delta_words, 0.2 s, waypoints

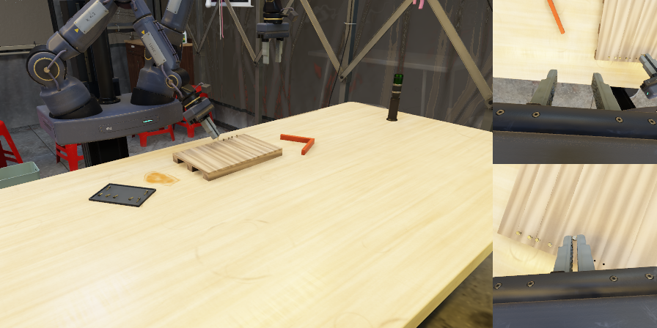R -110 411 1208, 55 82 -14, -42 13 -90, 6. L 90 176 1333, 0 100 0, -77 0 -63, 48. Base. Camera 477, 0 40 92, 100 0 0

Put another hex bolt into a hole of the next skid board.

R right 5 down 6 away 29 tipnear 8 ccw 5 tipright 2 close 6 L near 1 tipaway 0 B500500500
